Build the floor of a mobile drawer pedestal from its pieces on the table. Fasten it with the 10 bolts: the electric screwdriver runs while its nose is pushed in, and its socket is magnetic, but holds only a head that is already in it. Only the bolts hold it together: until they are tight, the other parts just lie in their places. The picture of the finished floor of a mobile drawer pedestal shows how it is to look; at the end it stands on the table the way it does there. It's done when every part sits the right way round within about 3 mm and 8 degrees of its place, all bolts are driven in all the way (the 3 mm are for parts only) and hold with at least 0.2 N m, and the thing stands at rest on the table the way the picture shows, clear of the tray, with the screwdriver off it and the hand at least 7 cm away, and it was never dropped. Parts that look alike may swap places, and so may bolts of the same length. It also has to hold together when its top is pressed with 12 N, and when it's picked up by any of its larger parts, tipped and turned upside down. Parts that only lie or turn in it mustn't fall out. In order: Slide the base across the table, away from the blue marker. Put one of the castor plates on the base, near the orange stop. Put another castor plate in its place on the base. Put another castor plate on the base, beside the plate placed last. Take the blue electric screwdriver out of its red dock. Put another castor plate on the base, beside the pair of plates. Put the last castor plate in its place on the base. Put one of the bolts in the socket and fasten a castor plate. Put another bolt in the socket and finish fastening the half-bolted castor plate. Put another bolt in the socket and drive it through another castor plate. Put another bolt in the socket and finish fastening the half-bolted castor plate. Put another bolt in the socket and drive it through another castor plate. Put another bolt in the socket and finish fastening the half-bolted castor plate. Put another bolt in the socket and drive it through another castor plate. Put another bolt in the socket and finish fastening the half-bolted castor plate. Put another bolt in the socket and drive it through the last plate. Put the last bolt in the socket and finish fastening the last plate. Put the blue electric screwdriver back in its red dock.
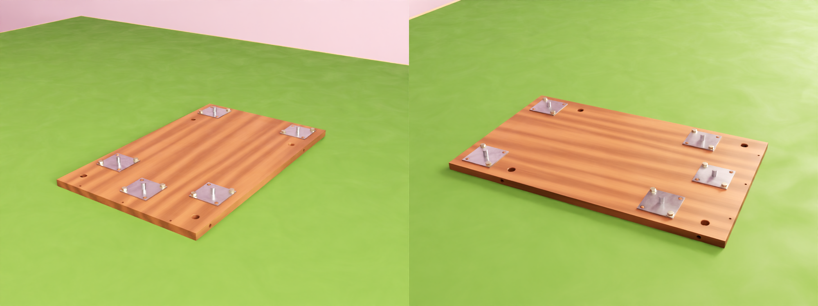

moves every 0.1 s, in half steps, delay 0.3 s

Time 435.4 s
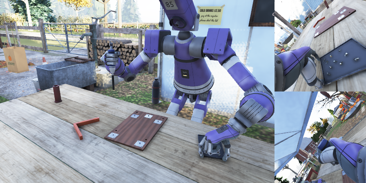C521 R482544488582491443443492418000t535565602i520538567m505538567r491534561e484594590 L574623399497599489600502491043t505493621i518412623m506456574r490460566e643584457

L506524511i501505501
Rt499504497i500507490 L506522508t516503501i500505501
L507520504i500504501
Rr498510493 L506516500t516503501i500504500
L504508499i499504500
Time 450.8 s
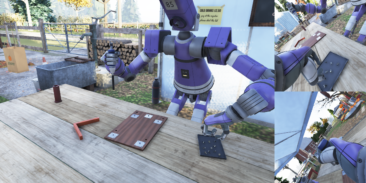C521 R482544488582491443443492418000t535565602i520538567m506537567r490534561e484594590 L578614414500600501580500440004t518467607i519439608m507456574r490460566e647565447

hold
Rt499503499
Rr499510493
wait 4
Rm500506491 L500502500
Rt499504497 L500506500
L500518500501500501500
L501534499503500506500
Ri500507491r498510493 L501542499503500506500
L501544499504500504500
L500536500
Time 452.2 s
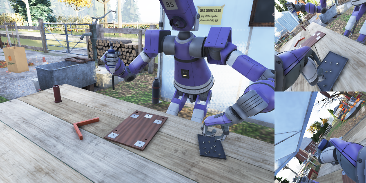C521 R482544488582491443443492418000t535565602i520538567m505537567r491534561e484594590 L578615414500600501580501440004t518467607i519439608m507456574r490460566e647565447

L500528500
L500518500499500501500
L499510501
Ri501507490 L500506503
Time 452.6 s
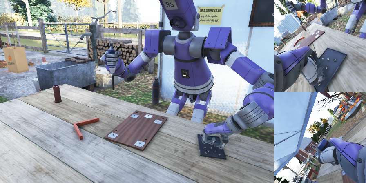C521 R482544488582491443443492418000t535565602i519538567m505538567r490534561e484594590 L578624414496600504580505440004t518467607i519439608m507456574r490460566e645569448

hold
hold
Ri502507491r500510493
hold
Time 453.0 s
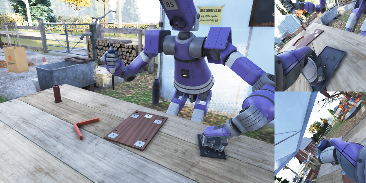C521 R482544488582491443443492418000t535565602i520538567m505538567r490534561e484594590 L578626414496600503580505440004t518467607i519439608m507456574r490460566e645570448

hold
Lt499500500
hold
L500502500t499501500
hold
L500504500
L500504500
Rr498510492 L500504500t500500501
Li499500500
Ri501507490 Lt501500501
hold
Rt499503498 Lt501501501
hold
Rr499510493
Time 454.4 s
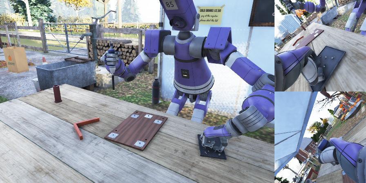C521 R482544488582491443443492418000t535565602i520538567m505537567r490534561e484594590 L578627414496600503580505440004t518467606i518439608m507456574r490460566e645570448

Lt500498500i500503499m500500499r500500499
L500506500t500496499i501504498m500500497r500500497
hold
Li500503499m500500497r500500497
L501502501m500500497r500500497
L500500500t500499500i500501500m500500497
Lt500499500i500501500m500500497r500500497
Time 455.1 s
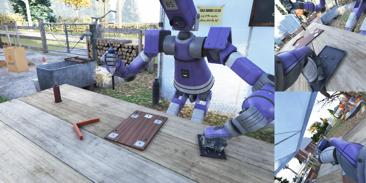C521 R482544488582491444443492418000t535565602i520538567m505537567r490534561e484594590 L578627414496600503580505440000t518464605i519442606m507456571r490459563e645570448

Lt500498500i500501500m500500497r500499497
Rr500510493 Li500502500m500500497
Lm500500497r500499498
L500494500m500499498r500499499
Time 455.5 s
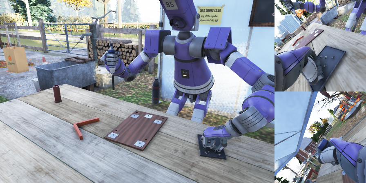C521 R482544488582491443443492418000t535565602i520538567m505537567r490534561e484594590 L578627414496600503580505440000t518462604i519444606m507456568r490459560e645570448

Lt500499500m500499500
L500502500t500498500i500501500
L500504500i500502500
Rt498503498 L500498500m500500499
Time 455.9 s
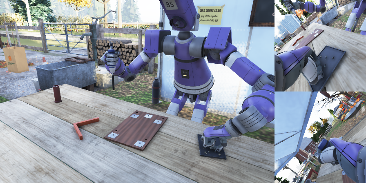C521 R482544488582491443443492418000t535565602i520538567m505538567r491534561e484594590 L578626414496600503580505440000t518461604i519446606m507456564r490458557e645570448

Rr499510493 Lt500498500
Li500502499
Li500503499
Rr498510492 Lt500497499
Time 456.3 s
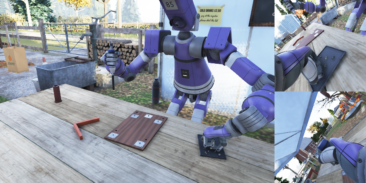C521 R482544488582491443443492418000t535565602i520538567m505538567r491534561e484594590 L578626414496600503580505440000t518460605i519446607m507455564r490458557e645570448

Ri500507490
Le497512506
hold
L500500500
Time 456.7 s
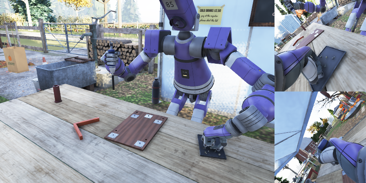C521 R482544488582491443443492418000t535565602i520538567m505537567r490534561e484594590 L578626414496600503580505440000t518459606i519446607m507455564r490458557e645570448

Rr499510493 Li501504498
Ri501506490
hold
Rt499503498i502506490
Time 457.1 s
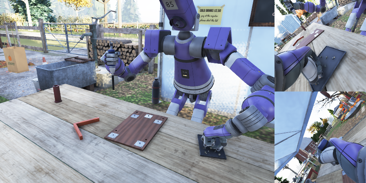C521 R482544488582491443443492418000t534565602i519538567m505537567r490534561e484594590 L578626414496600503580505440000t517459606i519446607m507455564r490458557e644572449

hold
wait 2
Lt501497498
hold
Rr500510493
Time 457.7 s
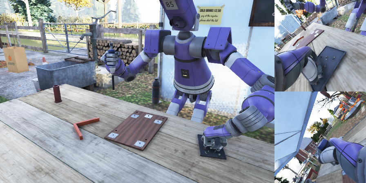C521 R482544488582491443443492418000t535565602i520538567m505537567r490534561e484594590 L578626414496600503580505440000t517459606i519447607m507455564r490458557e644572449

Li500503498
Rt499503497
hold
R503500497 L501498501
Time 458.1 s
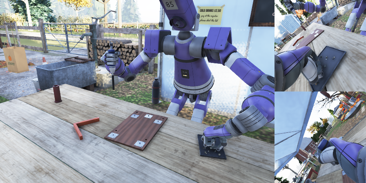C521 R482544488582491443443492418000t535565602i520538567m505537567r491534561e484594590 L578626414496600503580505440000t518460606i519447607m507455564r490458557e644572449

R508500494500498500500 L501496501
R521500484500492497500 L500490500
R534502472499488493500t499503499r499510493 L500484500
R548504457497484492500 L499476501499504501500
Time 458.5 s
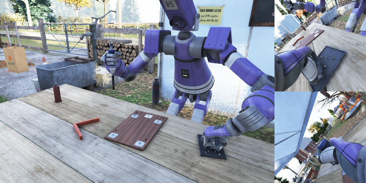C521 R482545488582491443443492418000t535566601i520538567m505537567r491534561e484594590 L578626414496600503580505440000t518460606i519447607m507455564r490458557e644572449

R562508449496480490500 L494470506494508503500
R569508442496478487500 L487468513489518506500
R573510438496476484500 L482468518483530511500
R573510438494476486500r498510492 L473468524477540517500
